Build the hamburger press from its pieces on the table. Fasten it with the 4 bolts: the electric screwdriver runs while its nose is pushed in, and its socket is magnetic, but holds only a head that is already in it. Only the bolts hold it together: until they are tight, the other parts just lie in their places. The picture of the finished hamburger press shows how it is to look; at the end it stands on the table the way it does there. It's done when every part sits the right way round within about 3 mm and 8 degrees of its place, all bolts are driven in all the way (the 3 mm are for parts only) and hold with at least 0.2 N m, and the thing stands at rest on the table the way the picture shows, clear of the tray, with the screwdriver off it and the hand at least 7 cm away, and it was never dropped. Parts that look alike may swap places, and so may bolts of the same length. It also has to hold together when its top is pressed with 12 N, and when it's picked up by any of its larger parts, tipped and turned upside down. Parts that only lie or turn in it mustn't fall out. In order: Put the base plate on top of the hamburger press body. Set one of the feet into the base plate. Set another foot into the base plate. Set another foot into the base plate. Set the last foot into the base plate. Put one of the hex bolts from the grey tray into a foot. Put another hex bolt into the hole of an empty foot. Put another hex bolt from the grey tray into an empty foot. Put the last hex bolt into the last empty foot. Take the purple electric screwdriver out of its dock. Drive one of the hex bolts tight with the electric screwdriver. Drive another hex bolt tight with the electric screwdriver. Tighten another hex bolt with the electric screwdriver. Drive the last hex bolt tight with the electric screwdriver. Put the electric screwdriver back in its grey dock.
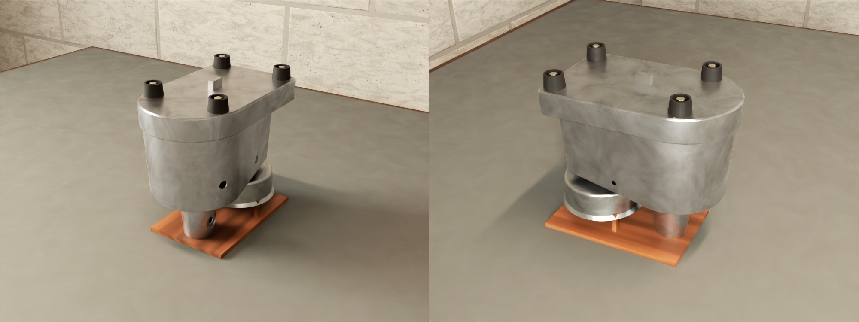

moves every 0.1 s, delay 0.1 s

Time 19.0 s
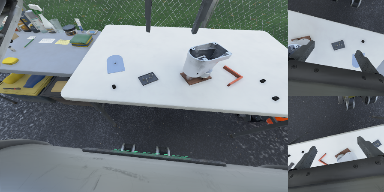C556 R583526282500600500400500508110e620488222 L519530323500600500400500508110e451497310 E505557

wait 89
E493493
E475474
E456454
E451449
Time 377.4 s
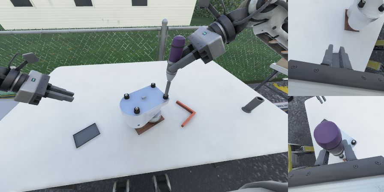C544 R522538325426567505506500600036e615534285 L429568318558576530545500411017e372536235 E493545

hold
hold
hold
hold
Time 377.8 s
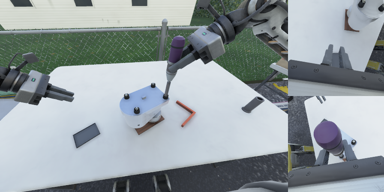C544 R522538325426567505506499600036e615534285 L429568318558576530545500411017e372536235 E493545

hold
Re488532509
hold
R500505501499500501500
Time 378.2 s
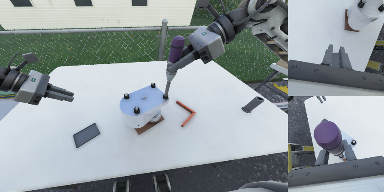C544 R521538325426567505505499600036e613538288 L429568318558576530545501411017e372536235 E493545

hold
hold
R499504501
hold
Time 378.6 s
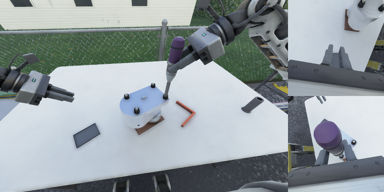C544 R522539325425566505505499600036e612542288 L429568318558576530545500411017e372536235 E493545

hold
hold
hold
hold
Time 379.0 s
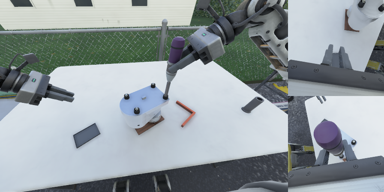C544 R522539325425566504505500600036e612542288 L429568318558576530545500411017e372536235 E493545

hold
hold
hold
hold
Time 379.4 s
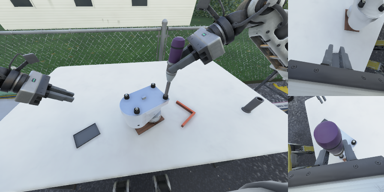C544 R522539325425566504505500600036e612542288 L429568318558576530545500411017e372536235 E493545

hold
hold
hold
hold
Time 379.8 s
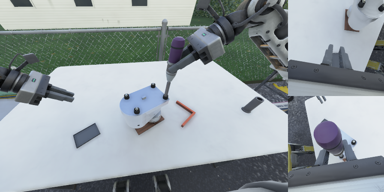C544 R522539325425566504505500600036e612542288 L429568318558576530545500411017e372536235 E493545

hold
hold
hold
hold
hold
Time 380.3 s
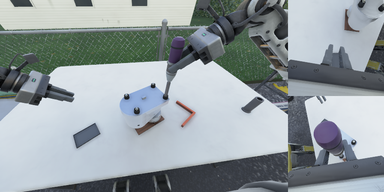C544 R522539325425566504505500600036e612542288 L429568318558576530545500411017e372536235 E493545

hold
hold
hold
hold
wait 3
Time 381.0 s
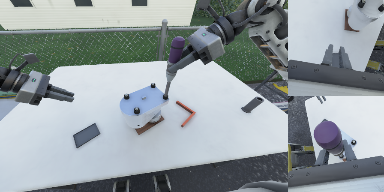C544 R522539325425566504505500600036e612542288 L429568318558576530545500411017e372536235 E493545

hold
hold
hold
hold
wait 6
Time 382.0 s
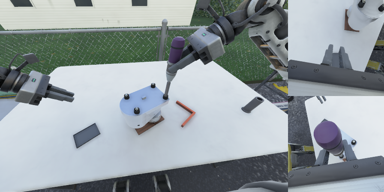C544 R522539325425566504505500600036e612542288 L429568318558576530545500411017e372536235 E493545

hold
hold
hold
hold
hold
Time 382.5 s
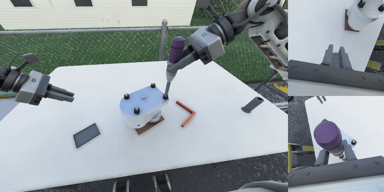C544 R522539325425566504505500600036e612542288 L429568318558576530545500411017e372536235 E493545

hold
hold
hold
hold
hold
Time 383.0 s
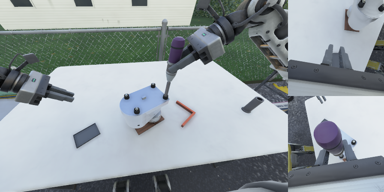C544 R522539325425566504505500600036e612542288 L429568318558576530545500411017e372536235 E493545

hold
hold
hold
R499503500
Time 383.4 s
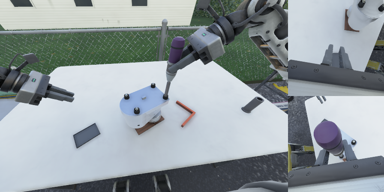C544 R522539325425566504505500600036e612542288 L429568318558576530545500411017e372536235 E493545

R499500500
R498495500
R497490499499500499500
R490486496499499497500
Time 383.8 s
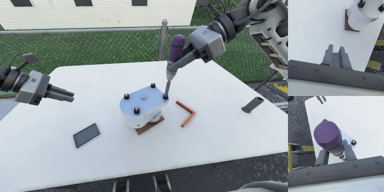C544 R521537325426567504505500600036e611541289 L429568318558576530545500411017e372536235 E493545

R483481492500498496500
R474485489500497494500
R466491486500496492500
R460495483500496490500
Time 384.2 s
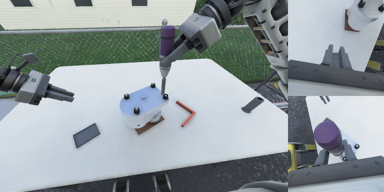C544 R512532322432573501502500600036e604537297 L429568318558576530545500411017e372536235 E493545

R456497480501496490500
R456499480501496490500
R457500481500496490500
R457501481500496491500
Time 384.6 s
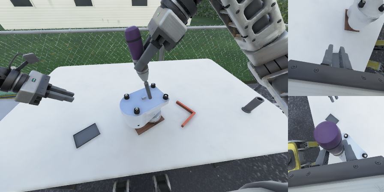C544 R494531313445583498495500600036e585528309 L429568318558576530545500411017e372536235 E493545

R457503480501496491500
R462504483501496492500
R469505486501497493500
R479504490501498496500
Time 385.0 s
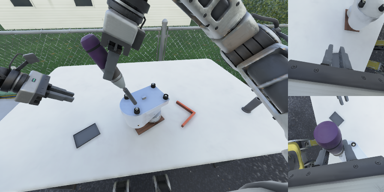C544 R476533305457590495489500599036e564520314 L429569318558576530545500411017e372536235 E493545

R487503494501499498500
R494502497500499499500
R498500499
R500499500
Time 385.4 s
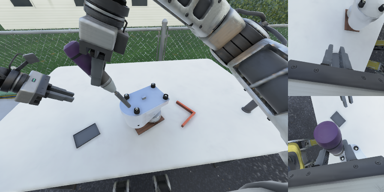C544 R471535303461592495488500599036e556518314 L429568318558576530545500411017e372536235 E493545

hold
hold
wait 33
R506503501
R514509504
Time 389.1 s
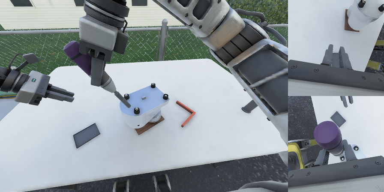C544 R471535303460592495487500599036e556518314 L429569318558576530545500411017e372536235 E493545

R514510504
R507506502
R502502500
R501502500
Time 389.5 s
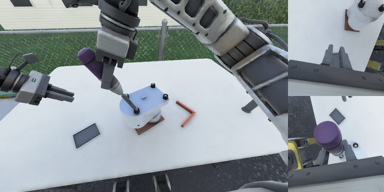C544 R475539304460592495488500599036e561521314 L429568318558576530545500411017e372536235 E493545

R502502500
R503500500
R503499500
R503499500
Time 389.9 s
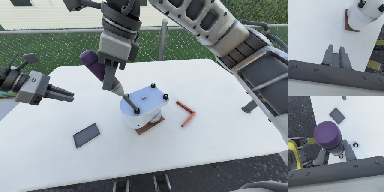C544 R476540304460592495487500599036e562522314 L429569318558576530545500411017e372536235 E493545

R503499501
R503498501
R503498500
R503498500
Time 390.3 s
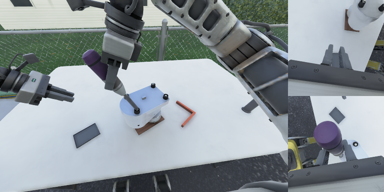C544 R477539305460592495488500599036e563522314 L429569318558576530545500411017e372536235 E493545

R507497501500501503500
R512495501499500507500
R515494502499500510500
R516495502498500511500
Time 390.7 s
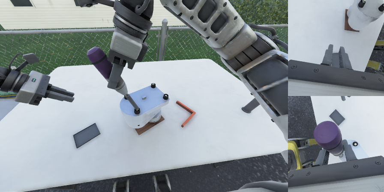C544 R480538305454588495488499599036e568525314 L429569318558576530545500411017e372536235 E493545

R516495502498500511500
R516496502499500511500
R516497502499500511500
R516498502499500512500
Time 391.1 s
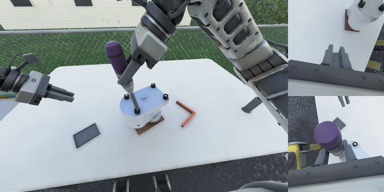C544 R486536306438578493488500599036e581532311 L429569318558576530545500411017e372536235 E493545

R517499502498500513500
R520500502498499515500
R521501502498499517500
R521502503498500516500
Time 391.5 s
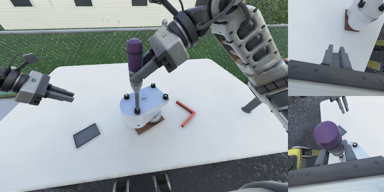C544 R494535306423563491488500599036e594543303 L429569318558576530545500411017e372536235 E493545

R508502501499500507500
R491500498501500494500
R480499496502500487500
R479500496502500486500
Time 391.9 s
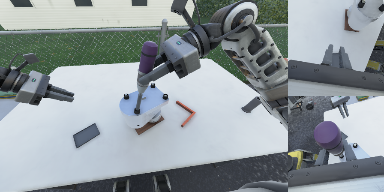C544 R497536307417555489488500599036e599548298 L429568318558576530545500411017e372536235 E493545

R486501498502500491500
R494500499501501497500
R499500500
R500500500500500501500
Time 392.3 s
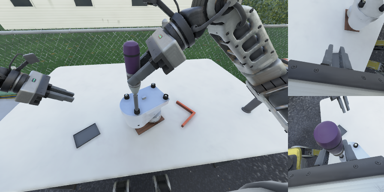C544 R491536306426567491488500599036e591541305 L429569318558576530545500411017e372536235 E493545

hold
hold
hold
hold
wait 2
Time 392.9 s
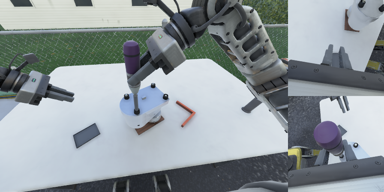C544 R491536306426567491488500599036e591541305 L429568318558576530545500411017e372536235 E493545

hold
hold
hold
hold
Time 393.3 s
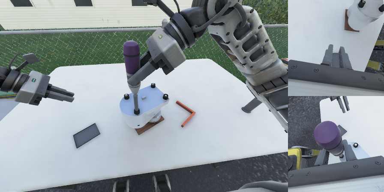C544 R491536305426567491488500599036e591541305 L429568318558576530545500411017e372536235 E493545

hold
hold
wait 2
R499501500
R499502500
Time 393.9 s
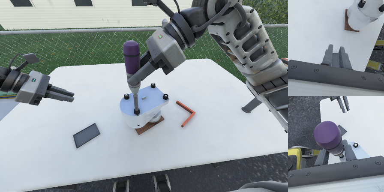C544 R491536305426567491488500599036e591541305 L429568318558576530545500411017e372536235 E493545

R499503500
R499503500
R499503500
R499504500
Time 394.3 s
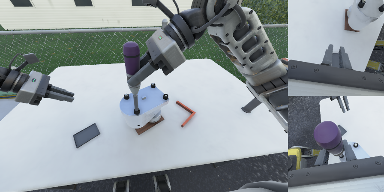C544 R491536306426567491488500599036e591541305 L429568318558576530545500411017e372536235 E493545

hold
hold
R499503500
R499504500
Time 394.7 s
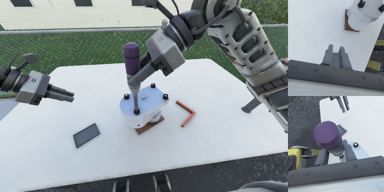C544 R491537306426567491488500599036e591541305 L429568318558576530545500411017e372536235 E493545

hold
hold
hold
R499504500
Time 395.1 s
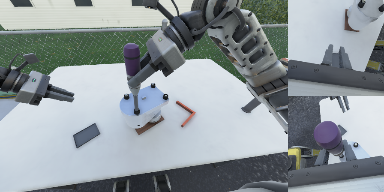C544 R491537306426567491488500599036e591541305 L429568318558576530545500411017e372536235 E493545

hold
hold
hold
R499504500
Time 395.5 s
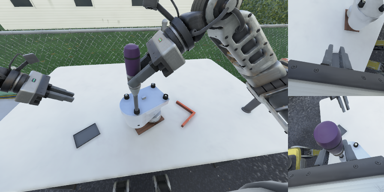C544 R491537306426567491488500599036e591542305 L429568318558576530545500411017e372536235 E493545

hold
hold
hold
R499504500
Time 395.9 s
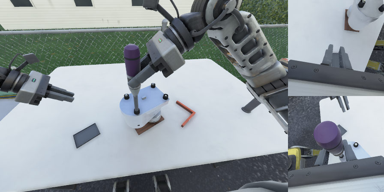C544 R491538306426567491488500599036e591542305 L429568318558576530545500411017e372536235 E493545

hold
hold
R499504500
hold
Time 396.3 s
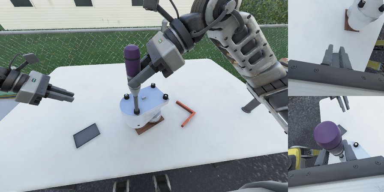C544 R491538306426567491488500599036e591542305 L429568318558576530545500411017e372536235 E493545

hold
R499504500
hold
hold
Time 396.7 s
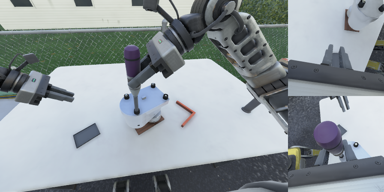C544 R491538306426567491488500599036e591542305 L429568318558576530545500411017e372536235 E493545

R499504500
hold
hold
R499504500
